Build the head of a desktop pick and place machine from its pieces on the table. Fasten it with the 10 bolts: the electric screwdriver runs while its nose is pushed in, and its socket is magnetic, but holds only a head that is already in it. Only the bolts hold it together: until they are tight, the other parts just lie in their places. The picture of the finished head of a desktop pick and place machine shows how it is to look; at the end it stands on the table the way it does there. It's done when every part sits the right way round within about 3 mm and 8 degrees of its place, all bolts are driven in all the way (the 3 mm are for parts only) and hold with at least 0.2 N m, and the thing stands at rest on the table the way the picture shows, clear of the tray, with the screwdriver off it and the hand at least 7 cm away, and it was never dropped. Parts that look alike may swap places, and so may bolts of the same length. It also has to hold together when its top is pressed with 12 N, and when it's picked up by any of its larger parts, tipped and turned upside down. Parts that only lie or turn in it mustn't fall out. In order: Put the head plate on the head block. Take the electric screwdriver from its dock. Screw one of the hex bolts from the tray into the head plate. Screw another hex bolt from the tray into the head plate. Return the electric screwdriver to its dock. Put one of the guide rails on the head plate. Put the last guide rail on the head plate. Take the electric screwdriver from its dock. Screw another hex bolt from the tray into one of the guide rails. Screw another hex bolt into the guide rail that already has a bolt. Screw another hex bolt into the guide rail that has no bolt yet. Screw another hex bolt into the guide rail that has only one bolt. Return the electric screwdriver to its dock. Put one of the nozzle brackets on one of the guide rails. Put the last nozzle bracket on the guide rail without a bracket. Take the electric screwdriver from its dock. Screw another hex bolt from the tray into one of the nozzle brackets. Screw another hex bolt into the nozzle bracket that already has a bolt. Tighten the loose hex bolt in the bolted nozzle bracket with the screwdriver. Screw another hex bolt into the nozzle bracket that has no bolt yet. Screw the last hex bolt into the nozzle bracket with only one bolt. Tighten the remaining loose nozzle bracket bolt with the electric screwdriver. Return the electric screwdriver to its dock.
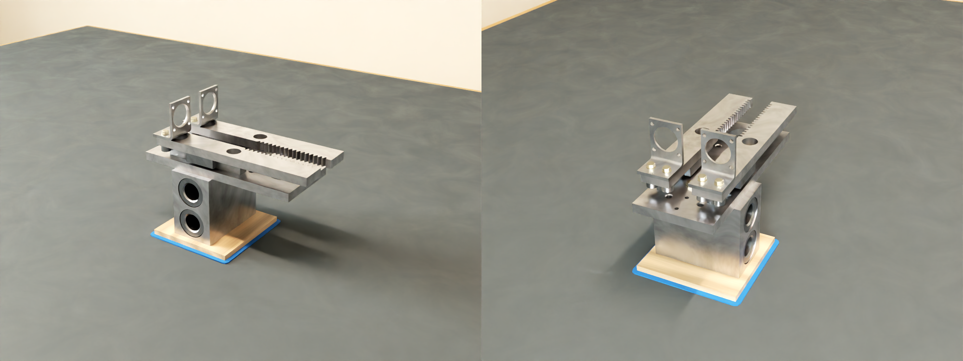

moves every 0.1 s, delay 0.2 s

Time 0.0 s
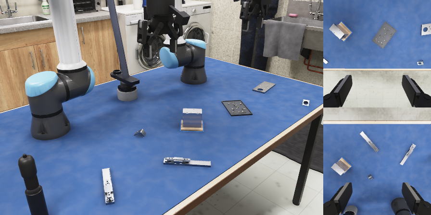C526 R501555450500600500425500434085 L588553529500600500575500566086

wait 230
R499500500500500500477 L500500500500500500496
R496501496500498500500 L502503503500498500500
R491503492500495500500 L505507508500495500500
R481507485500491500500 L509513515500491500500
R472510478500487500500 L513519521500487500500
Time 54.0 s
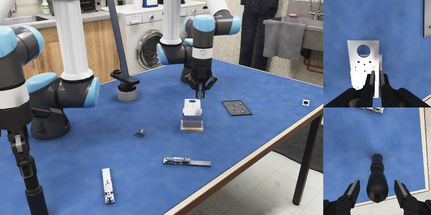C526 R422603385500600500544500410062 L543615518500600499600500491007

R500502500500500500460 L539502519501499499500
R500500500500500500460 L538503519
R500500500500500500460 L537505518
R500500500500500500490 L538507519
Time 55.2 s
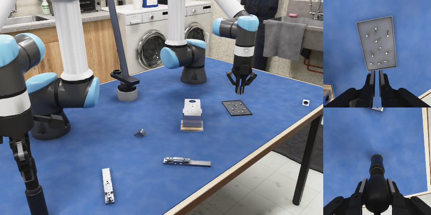C526 R422605385500600500544500410035 L586621539500600499600500493007

hold
hold
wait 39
L500500500500499500500
L500500500500497500500
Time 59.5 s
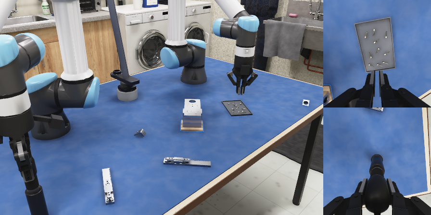C526 R422605385500600500544500410035 L586621539500600500600500493007

L500501501500493500500
L499501501500489500500
L499501501500486500500
L499501501500483500500
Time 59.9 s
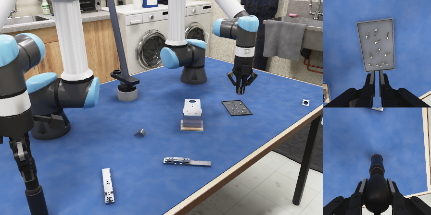C526 R422605385500600500544500410035 L586621539500600500600500504007

L499502501500482500500
L500502500500482500500
L500501500500483500500
L499501501500483500500
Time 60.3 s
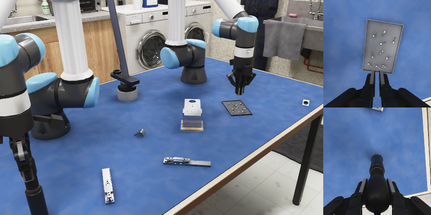C526 R422605385500600500544500410035 L585622539500600500595500530007

L499501501500483500500
L499501501500482500500
L499501501500482500500
L499502501500482500500
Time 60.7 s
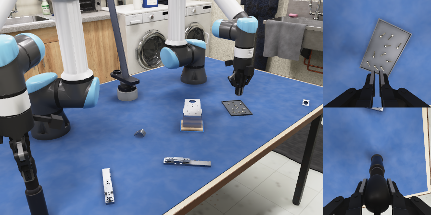C526 R422605385500600500544500410035 L585623540500600500584500554007

L499502501500483500500
L499502501500483500500
L499501501500482500500
L499501501500482500500
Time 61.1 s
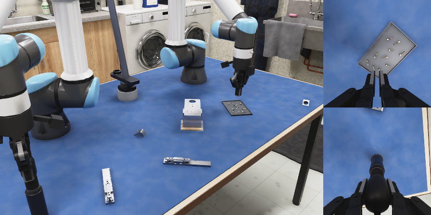C526 R422605385500600500544500410035 L585623540500600500567500575007

L499501501500483500500
L499502501500482500500
L499502501500482500500
L499502501500483500500
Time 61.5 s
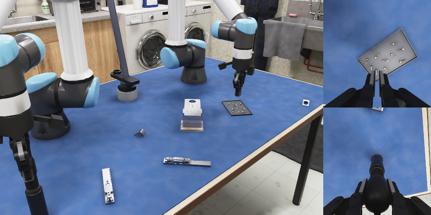C526 R422605385500600500544500410035 L584624541500600500543500590007

L499501501500482500500
L499501501500482500500
L499501501500482500500
L499502501500483500500
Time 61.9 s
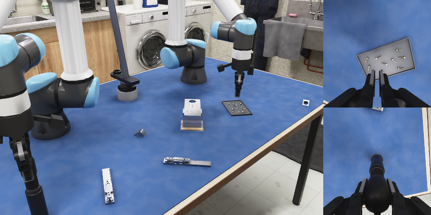C526 R422605385500600500544500410035 L584625541500600500517500598007

L499502501500483500500
L499501501500482500500
L499501501500482500500
L499502501500483500500
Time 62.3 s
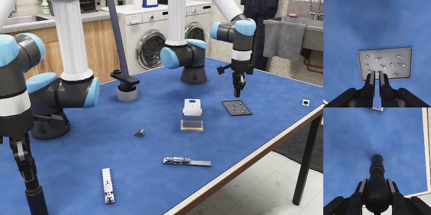C526 R422605385500600500544500410035 L583625541500600500490500599007

L499502501500482500500
L499502501500482500500
L499501501500483500500
L499501501500483500500
